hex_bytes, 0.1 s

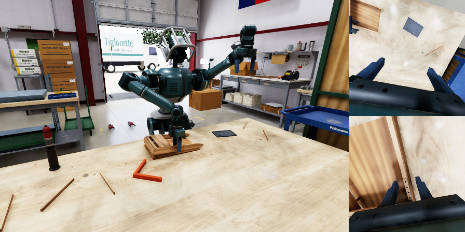R 16 473 916, 0 100 0, 41 0 -91, 44. L 399 66 1074, 0 100 0, 88 0 48, 110. Base. Camera 512, 0 30 95, 100 -1 0

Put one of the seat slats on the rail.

8048007B680080080098F800800800800800800000800800800
